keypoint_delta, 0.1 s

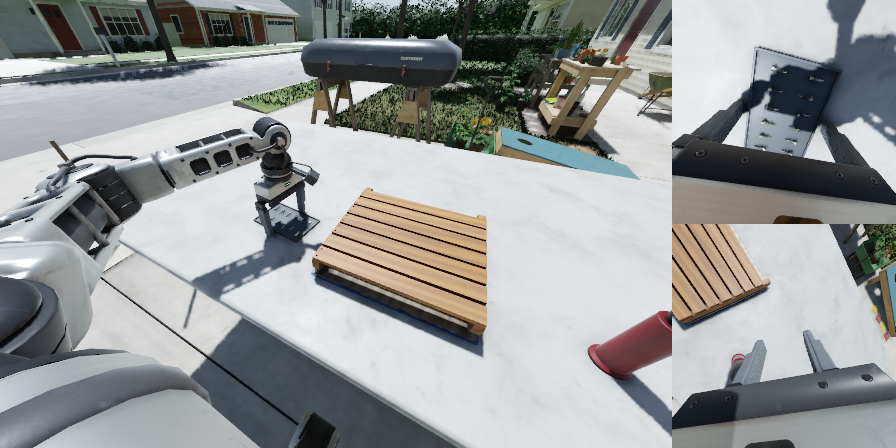R 428 81 197, 3 79 62, 65 -49 58, 52. L -129 368 463, 0 100 0, -55 0 -83, 110. Base. Head 28 40. Camera 382, 0 64 76, 100 0 0

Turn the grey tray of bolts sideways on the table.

L499500500524500533480500467 E499500
